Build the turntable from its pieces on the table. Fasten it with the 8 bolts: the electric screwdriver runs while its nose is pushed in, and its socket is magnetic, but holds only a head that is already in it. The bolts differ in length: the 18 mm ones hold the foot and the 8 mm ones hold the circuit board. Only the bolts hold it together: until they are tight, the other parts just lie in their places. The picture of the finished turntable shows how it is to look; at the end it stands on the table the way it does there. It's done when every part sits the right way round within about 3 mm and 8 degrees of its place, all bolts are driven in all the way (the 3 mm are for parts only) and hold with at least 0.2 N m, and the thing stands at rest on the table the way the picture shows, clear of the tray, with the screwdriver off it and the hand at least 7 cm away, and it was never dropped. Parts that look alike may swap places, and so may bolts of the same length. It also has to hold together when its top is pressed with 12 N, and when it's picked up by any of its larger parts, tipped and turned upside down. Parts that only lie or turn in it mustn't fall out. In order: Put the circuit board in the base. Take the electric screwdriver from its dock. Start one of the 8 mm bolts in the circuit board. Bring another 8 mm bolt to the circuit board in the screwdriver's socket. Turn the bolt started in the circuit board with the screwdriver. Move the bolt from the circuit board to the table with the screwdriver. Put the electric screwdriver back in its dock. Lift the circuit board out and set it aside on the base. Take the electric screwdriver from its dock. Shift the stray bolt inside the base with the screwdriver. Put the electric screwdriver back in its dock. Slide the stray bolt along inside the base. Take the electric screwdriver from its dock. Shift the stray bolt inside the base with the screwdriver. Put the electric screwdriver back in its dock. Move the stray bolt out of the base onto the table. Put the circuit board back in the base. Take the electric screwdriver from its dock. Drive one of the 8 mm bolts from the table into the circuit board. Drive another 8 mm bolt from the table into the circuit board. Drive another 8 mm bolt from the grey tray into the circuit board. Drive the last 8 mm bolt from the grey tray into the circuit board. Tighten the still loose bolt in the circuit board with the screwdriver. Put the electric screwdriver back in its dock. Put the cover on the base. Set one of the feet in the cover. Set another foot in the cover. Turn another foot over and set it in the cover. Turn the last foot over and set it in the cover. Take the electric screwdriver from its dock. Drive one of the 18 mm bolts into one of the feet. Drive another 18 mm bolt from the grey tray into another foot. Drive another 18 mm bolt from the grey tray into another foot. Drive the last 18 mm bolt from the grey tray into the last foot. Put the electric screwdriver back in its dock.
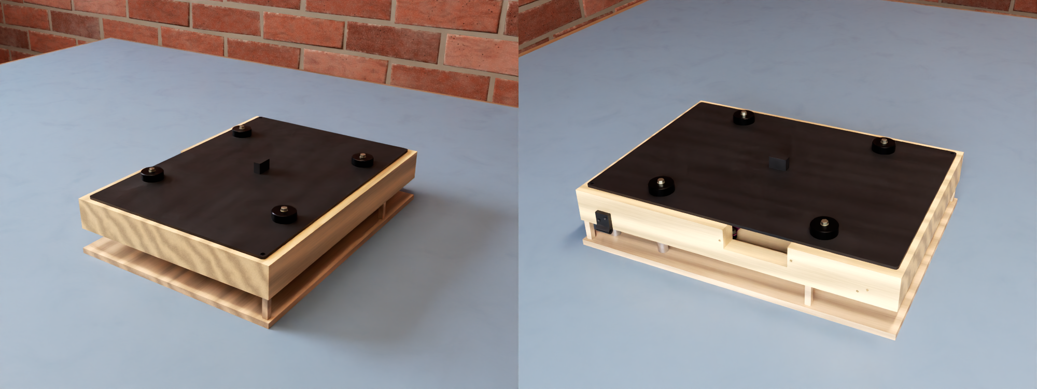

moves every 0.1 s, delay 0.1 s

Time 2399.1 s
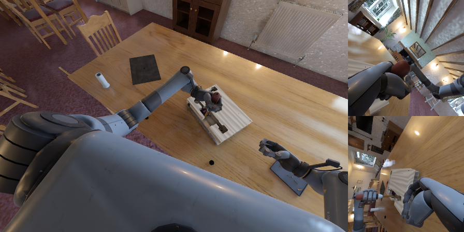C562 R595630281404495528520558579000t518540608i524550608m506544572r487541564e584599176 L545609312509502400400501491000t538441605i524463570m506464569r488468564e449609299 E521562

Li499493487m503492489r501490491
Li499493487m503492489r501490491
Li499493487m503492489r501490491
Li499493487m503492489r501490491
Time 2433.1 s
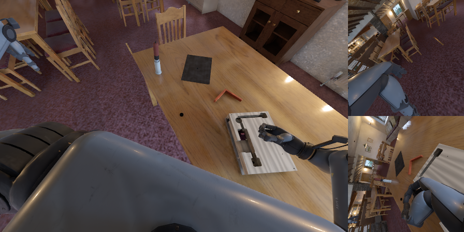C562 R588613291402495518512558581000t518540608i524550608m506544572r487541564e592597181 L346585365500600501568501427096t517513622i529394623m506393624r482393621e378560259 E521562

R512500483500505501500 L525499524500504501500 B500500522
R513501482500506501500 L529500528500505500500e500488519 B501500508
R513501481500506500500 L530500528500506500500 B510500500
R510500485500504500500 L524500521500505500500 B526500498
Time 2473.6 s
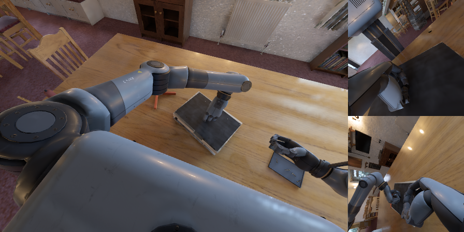C562 R595613281404494528520559579000t518540608i524550608m506544572r487541564e585595172 L545644324497600494550506586000t516460608i525445609m506455564r486457556e483571322 E521562

hold
hold
L501500500
hold
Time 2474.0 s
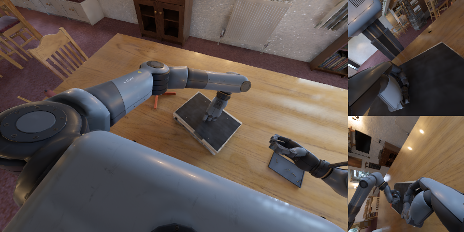C562 R595613281404494528520559579000t518540608i524550608m506544572r487541564e585595172 L545644324497600494550506586000t516460608i525445609m506455564r486457556e484571322 E521562

L501501501
L500501502
hold
L499501500
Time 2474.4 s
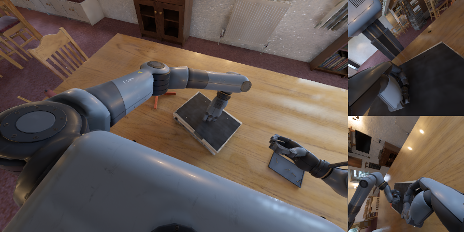C562 R595613281404494528520558579000t518540608i524550608m506544572r487541564e585595172 L546644324498600494550506586000t516460608i525444609m506455564r486457556e484571322 E521562

L499500499
L500500497
hold
L501500499
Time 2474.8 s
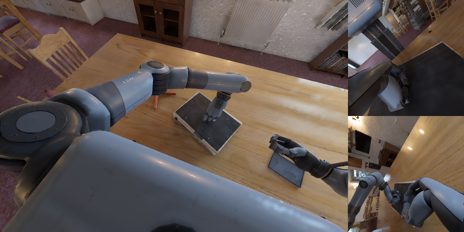C562 R595613281404494528520559579000t518540608i524550608m506544572r487541564e585595172 L545644323497600494550506586000t516460608i525444609m506455564r486457556e484571322 E521562

L501501501
L500501503
L499501502
L499501499
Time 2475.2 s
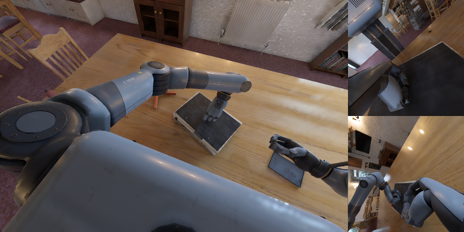C562 R595613281404494528520558579000t518540608i524550608m506544572r487541564e585595172 L546644324498600494550506586000t516460608i525444609m506455564r486457556e484571322 E521562

hold
hold
L500501500
hold
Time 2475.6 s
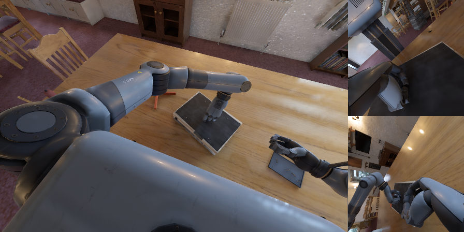C562 R595613281404494528520559579000t518540608i524550608m506544572r487541564e585595172 L546644324497600494550506586000t516460608i525444609m506455564r486457556e484571322 E521562

hold
hold
hold
hold
hold
hold
hold
hold
hold
hold
hold
hold
Lt503492495
hold
hold
hold
hold
Lt503491495
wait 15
L500499500
L500498500
L500496500
L500496500
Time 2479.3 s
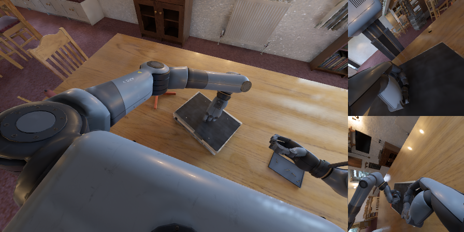C562 R595613281404494528520559579000t518540608i524550608m506544572r487541564e585595172 L545644323497600494550506586000t516460608i525445609m506455564r486457556e484571322 E521562

hold
L500499499
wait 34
L499500501500499499500
L499500502500498498500
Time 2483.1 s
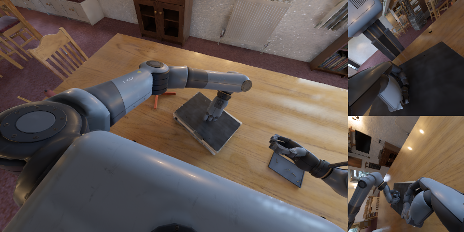C562 R595613281404494528520559579000t518540608i524550608m506544572r487541564e585595172 L546643323498600494550506586000t516460608i525445609m506455564r486457556e483571322 E521562

L499501502500498498500t504491495
L499502502500498498500
L499502501
L499502500
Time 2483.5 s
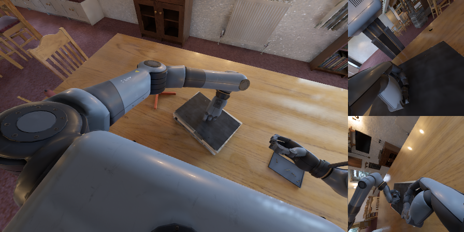C562 R595613281404494528520559579000t518540608i524550608m506544572r487541564e585595172 L545644324501600494548505588000t516460608i525445609m506455564r486457556e481571323 E521562

hold
L500501498
L501501498
L502501500
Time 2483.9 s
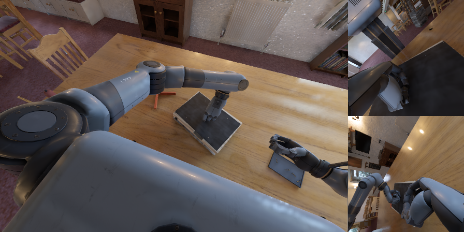C562 R595613281404494528520559579000t518540608i524550608m506544572r487541564e585595172 L545644324501600494548504588000t516460608i525445609m506455564r486457556e481571323 E521562

L501501501
L501501502
L500501502
hold
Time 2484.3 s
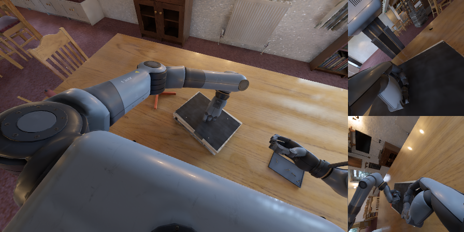C562 R595613281404494528520559579000t517540608i524550608m506544572r487541564e585595172 L546645324501600494548505588000t516460608i525444609m506455564r486457556e482571323 E521562

L499500499t503491495i499509495
L499500497
hold
L501501500
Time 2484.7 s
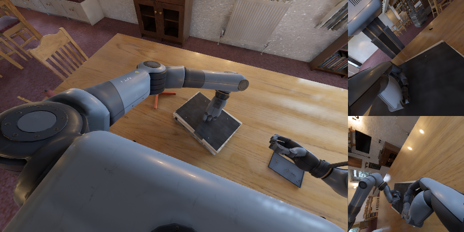C562 R595613281404494528520559579000t517540608i524550608m506544572r487541564e585595172 L545645324501600494548504588000t516460607i525445609m506455564r486457556e481572323 E521562

L501501503
L500501504
hold
L500503499
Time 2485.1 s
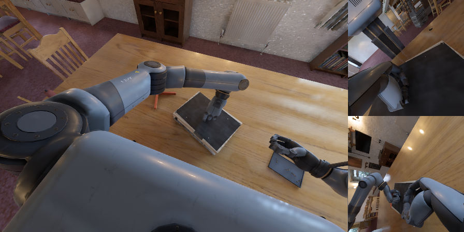C562 R595613281404494528520558579000t517539608i524551609m506544572r487541564e585595172 L545644325501600494548505588000t515459607i525445609m506455564r486457556e482571323 E521562

hold
hold
hold
hold
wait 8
